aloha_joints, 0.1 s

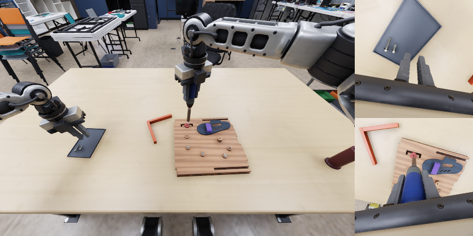R joints 97 17 -93 78 -83 90 30, 502 -50 960, 2 1 -100, 50 -86 0, 32. L joints 57 73 -66 98 -94 79 -135, 417 377 830, 2 -13 -99, 38 -92 13, 15. Torso joints 375. Base. Head 0 47. Camera 120 0 1248, 68 0 -73, 0 -100 0
[0.988, 1.270, -1.160, 1.707, -1.647, 1.371, -2.355, 0.13, 1.700, 0.302, -1.630, 1.353, -1.454, 1.563, 0.523, 0.29, 0.375, 0.000, 0.000, 0.000, 0.000, 0.819]

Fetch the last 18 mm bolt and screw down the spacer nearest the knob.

[1.041, 1.260, -1.239, 1.657, -1.734, 1.402, -2.475, 0.13, 1.701, 0.303, -1.629, 1.354, -1.452, 1.565, 0.524, 0.20, 0.376, 0.000, 0.000, 0.000, 0.000, 0.819]
